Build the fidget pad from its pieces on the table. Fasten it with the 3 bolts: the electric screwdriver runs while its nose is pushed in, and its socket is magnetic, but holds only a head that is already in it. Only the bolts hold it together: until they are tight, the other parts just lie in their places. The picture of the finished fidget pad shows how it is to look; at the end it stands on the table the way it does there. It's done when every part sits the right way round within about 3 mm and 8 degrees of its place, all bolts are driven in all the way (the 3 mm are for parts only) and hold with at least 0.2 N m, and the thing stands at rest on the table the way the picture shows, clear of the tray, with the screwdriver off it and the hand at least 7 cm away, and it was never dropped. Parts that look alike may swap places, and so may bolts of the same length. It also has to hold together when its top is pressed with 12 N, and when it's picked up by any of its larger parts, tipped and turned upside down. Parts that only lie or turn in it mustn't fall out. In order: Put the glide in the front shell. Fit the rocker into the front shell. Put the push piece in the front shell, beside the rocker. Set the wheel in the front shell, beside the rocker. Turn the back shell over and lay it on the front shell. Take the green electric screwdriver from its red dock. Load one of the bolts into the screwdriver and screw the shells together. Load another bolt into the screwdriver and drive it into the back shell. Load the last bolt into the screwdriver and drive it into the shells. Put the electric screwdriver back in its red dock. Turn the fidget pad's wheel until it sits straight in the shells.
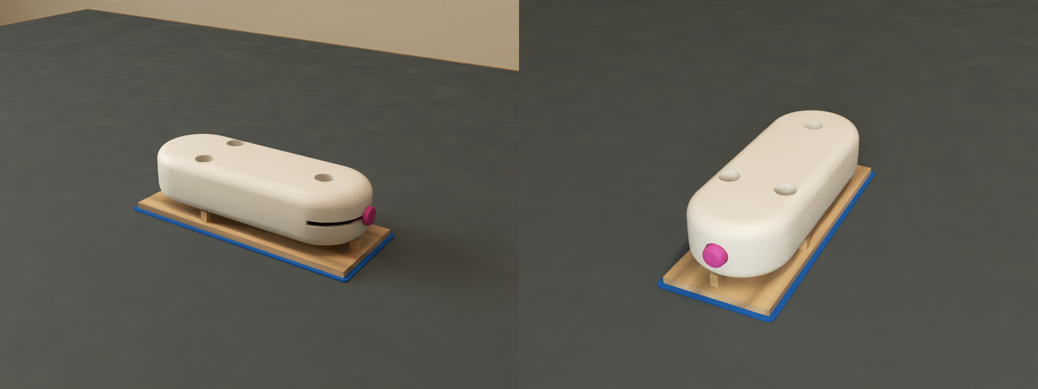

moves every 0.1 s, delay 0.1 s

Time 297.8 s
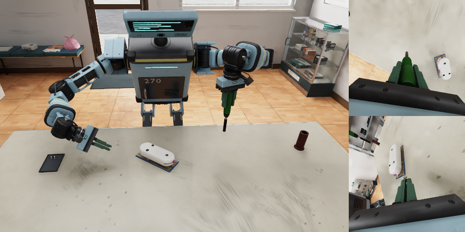C533 R431678458585553505467560427003e357644528 L556631472501600499408500460030e605597528

R522494503488494489500 L453495494
R521495503488494490500 L455497494e471491480
R522496503488494489500 L453497495
R522496503488495489500 L451497494
R522495503488496489500e507512500 L449498493
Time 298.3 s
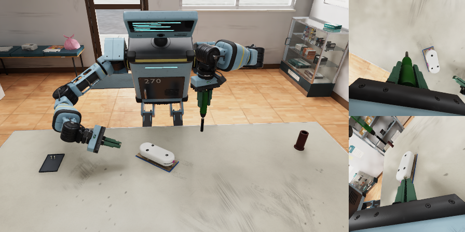C533 R443675460593536506487547412003e361651527 L530629469501600499408500460030e589593516

R521494503488497489500 L450498493
R521495503488497489500 L449498494e458493485
R521495502487497489500 L448500494
R520494502487497489500 L449501493
R520495503487498490500 L451501493
